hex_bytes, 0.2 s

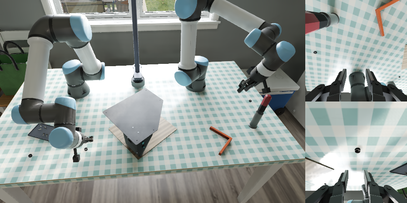R -339 791 581, -6 82 57, -100 0 -10, 35. L 493 638 808, -20 94 27, -92 -9 -39, 43. Camera 1638, 1 67 74, 100 -1 0

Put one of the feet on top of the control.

84A7FC86A7FC7D4803A0276F5E18E57E676C76E91D
